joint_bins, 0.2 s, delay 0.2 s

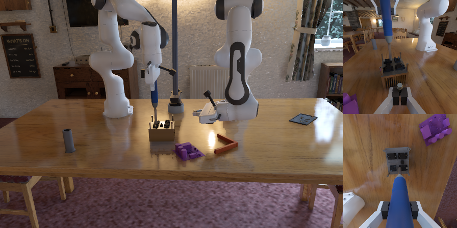R joints 16 -10 25 140 6 50 -54, 407 -58 263, -1 0 -100, 100 0 -1, 32. L joints 10 22 -6 146 84 87 12, 396 137 128, -18 -98 -12, -98 18 0, 3. Camera 1678 177 585, -93 -12 -34, -11 99 -4

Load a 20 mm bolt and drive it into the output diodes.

126 131 126 120 126 134 127 0 128 128 128 128 128 128 128 0
